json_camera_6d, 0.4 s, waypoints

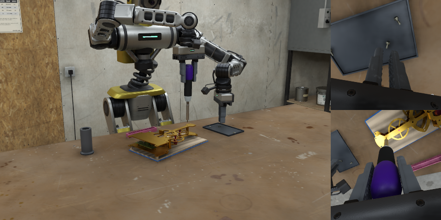R 86 -116 1273, 1 97 25, -89 12 -45, 35. L 242 41 1465, 1 97 25, -14 -25 96, 11. Base. Camera 450, -1 -97 -25
{"right": {"position": [0.086, -0.116, 1.273], "rotation": [0.465, 0.216, -0.859, -0.885, 0.121, -0.449], "gripper": 0.035}, "left": {"position": [0.242, 0.041, 1.465], "rotation": [-0.990, 0.039, -0.133, -0.138, -0.247, 0.959], "gripper": 0.011}, "base": [0.000, 0.000, 0.000]}

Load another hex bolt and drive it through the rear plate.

{"right": {"position": [0.087, -0.107, 1.275], "rotation": [0.465, 0.216, -0.858, -0.885, 0.121, -0.449], "gripper": 0.000}, "left": {"position": [0.242, 0.060, 1.471], "rotation": [-0.991, 0.039, -0.127, -0.133, -0.247, 0.960], "gripper": 0.011}, "base": [0.000, 0.000, 0.000]}
